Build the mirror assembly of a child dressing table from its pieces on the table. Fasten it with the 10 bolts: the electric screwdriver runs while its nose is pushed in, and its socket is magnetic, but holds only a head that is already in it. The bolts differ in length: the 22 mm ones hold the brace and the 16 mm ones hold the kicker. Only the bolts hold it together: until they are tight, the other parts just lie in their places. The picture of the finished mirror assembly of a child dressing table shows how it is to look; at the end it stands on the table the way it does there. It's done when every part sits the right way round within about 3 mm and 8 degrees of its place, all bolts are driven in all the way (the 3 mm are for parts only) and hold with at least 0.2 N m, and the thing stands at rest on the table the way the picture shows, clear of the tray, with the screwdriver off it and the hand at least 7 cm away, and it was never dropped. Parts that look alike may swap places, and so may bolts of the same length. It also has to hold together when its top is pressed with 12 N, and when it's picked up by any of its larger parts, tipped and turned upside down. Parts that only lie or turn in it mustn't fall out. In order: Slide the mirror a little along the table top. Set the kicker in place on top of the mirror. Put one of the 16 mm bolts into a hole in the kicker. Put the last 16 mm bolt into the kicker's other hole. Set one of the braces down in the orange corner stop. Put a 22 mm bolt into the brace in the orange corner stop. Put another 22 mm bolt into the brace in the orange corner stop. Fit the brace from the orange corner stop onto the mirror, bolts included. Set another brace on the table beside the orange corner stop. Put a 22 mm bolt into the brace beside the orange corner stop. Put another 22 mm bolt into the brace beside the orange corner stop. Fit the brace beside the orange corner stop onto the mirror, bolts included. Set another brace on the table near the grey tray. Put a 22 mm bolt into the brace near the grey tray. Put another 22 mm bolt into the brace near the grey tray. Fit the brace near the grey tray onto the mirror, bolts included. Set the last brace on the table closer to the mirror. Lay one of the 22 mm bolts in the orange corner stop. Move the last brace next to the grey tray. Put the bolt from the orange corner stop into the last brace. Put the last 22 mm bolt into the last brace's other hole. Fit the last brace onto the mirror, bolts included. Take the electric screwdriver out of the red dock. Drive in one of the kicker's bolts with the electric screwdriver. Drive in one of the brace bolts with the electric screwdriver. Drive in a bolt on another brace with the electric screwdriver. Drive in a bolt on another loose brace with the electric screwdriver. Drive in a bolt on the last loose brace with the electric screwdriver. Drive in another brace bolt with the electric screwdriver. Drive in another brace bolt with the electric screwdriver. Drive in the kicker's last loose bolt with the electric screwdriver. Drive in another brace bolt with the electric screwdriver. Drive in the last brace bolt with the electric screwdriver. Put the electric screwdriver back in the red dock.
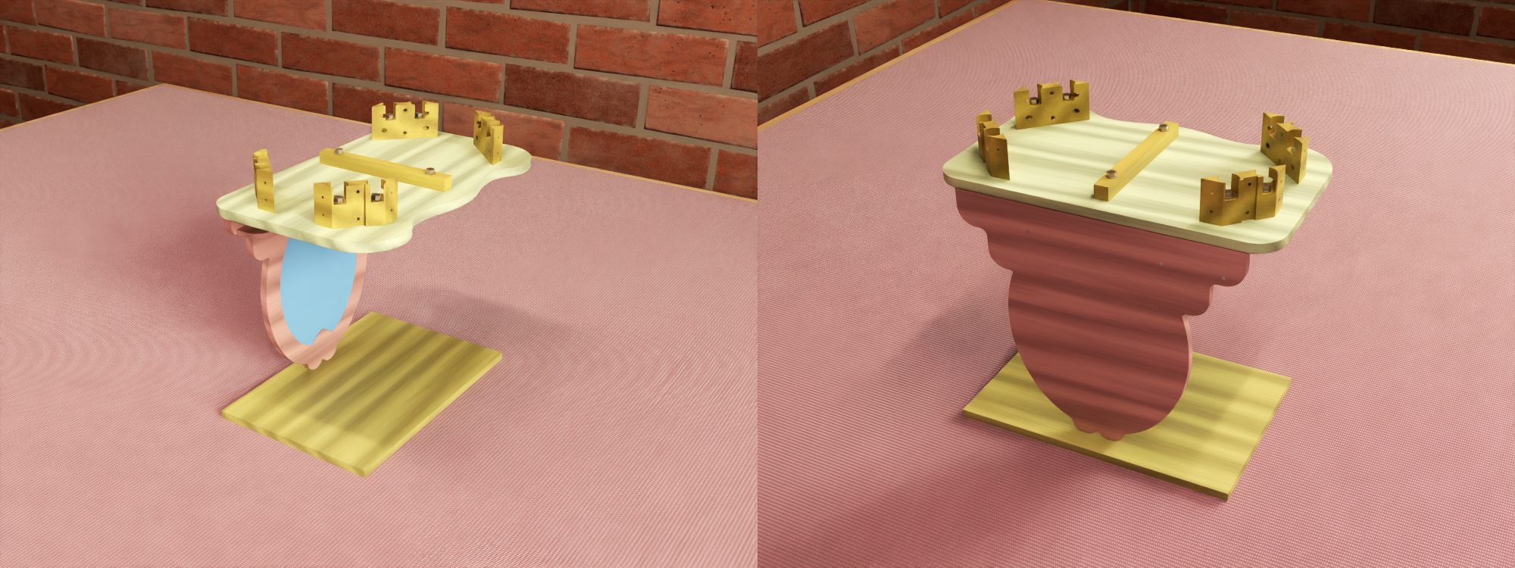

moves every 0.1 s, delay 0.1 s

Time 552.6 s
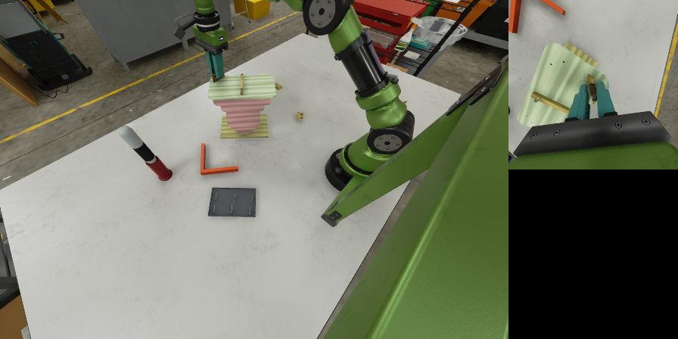C559 R467587398500600500427500568018e533531357

R500490500500500500522
R503486500
R508485501
R519487502500498500500e518484499
R531490502500496500500
